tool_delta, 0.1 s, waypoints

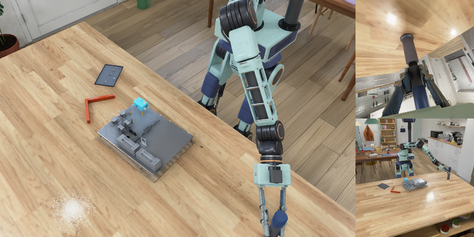R 274 885 349, -2 50 -87, 100 0 -3, 29. Base. Camera 1765, 0 75 66, 100 0 0

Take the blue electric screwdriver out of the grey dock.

R487500492500500500471 B500499500
